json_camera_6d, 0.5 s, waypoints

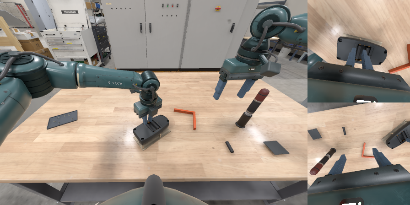R 265 -27 396, -1 75 66, -99 7 -8, 81. L -28 83 525, -6 73 68, 80 -37 47, 19. Base. Head 0 39. Camera 1265, 0 -78 -63
{"right": {"position": [0.265, -0.027, 0.396], "rotation": [0.106, 0.656, -0.747, -0.994, 0.066, -0.083], "gripper": 0.081}, "left": {"position": [-0.028, 0.083, 0.525], "rotation": [-0.599, -0.573, 0.560, 0.799, -0.374, 0.471], "gripper": 0.019}, "base": [0.000, 0.000, 0.000], "head": [0.000, 0.679]}

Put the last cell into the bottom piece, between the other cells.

{"right": {"position": [0.334, 0.099, 0.445], "rotation": [0.029, 0.752, -0.659, -1.000, 0.019, -0.022], "gripper": 0.027}, "left": {"position": [-0.122, -0.001, 0.449], "rotation": [-0.202, -0.653, 0.730, 0.979, -0.125, 0.159], "gripper": 0.019}, "base": [0.000, 0.000, 0.000], "head": [-0.001, 0.679]}
